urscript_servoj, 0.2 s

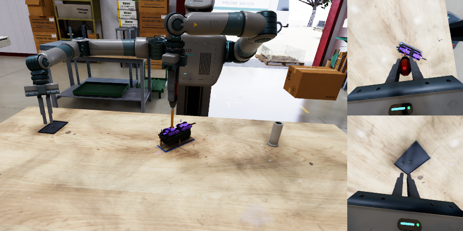R joints 77 88 -80 86 -80 69 144, 534 -676 56, 31 16 -94, -51 86 -2, 13. L joints 112 1 -97 78 113 -89 -29, 585 -111 230, 0 0 -100, -97 25 0, 30. Torso joints 572. Base. Camera 1369 -67 527, -90 -4 -44, -7 100 4
servoj([1.3372, 1.5390, -1.3933, 1.4976, -1.3911, 1.2064, 2.5208]) # right
rq_move(230) # right
servoj([1.9568, 0.0103, -1.6862, 1.3595, 1.9691, -1.5476, -0.5002]) # left
rq_move(195) # left
set_torso([0.572])
set_base([0.000, 0.000, 0.0000])

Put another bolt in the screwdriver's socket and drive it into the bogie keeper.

servoj([1.3137, 1.5355, -1.4024, 1.4384, -1.3854, 1.1757, 2.6040]) # right
rq_move(215) # left
set_base([0.000, 0.000, -0.0004])
